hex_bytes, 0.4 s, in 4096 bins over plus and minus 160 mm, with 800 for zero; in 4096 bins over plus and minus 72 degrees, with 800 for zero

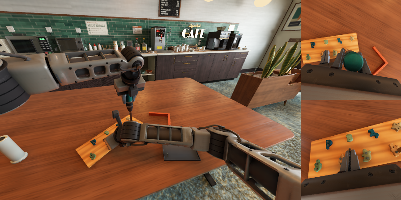R -179 406 338, -56 69 46, 64 0 77, 2. L -101 247 421, -21 91 35, 86 0 51, 32. Base. Head -10 31. Camera 429, 0 51 86, 100 0 0

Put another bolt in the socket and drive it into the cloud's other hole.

8DC7F872A83780D7E7F3792F7ED56E800800800CB8800800800800800
